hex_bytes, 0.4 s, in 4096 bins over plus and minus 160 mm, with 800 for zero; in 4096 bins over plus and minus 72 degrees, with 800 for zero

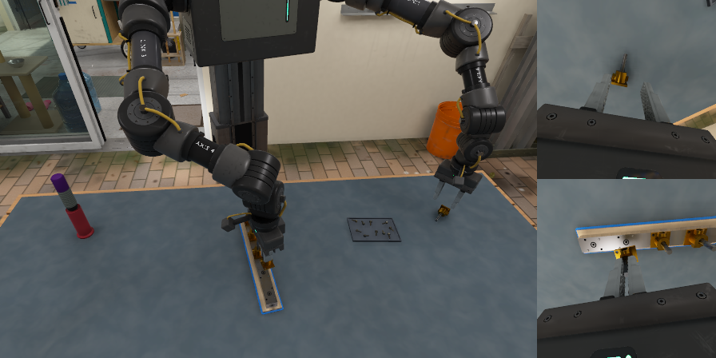R 3 676 516, 4 100 1, -39 0 92, 7. L 568 704 756, -2 100 0, -70 -2 71, 46. Camera 777, 1 64 77, 100 -1 0

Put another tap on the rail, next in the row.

83D82293B7FB82B8A0FFF7937BB8178117E97F595E
